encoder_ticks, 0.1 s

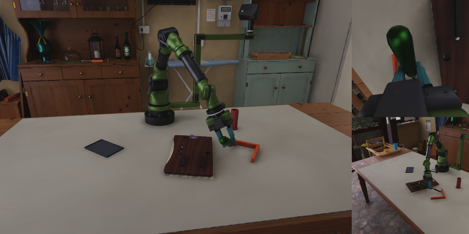R joints -7 34 19 102 5 30 25, 449 240 69, 23 38 -90, -32 -84 -43, 32. Camera 1257 -93 507, -92 14 -36, 15 99 0
1971,2433,2264,3208,2107,2387,2328,32

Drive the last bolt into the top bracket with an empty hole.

1966,2428,2262,3214,2108,2380,2334,0
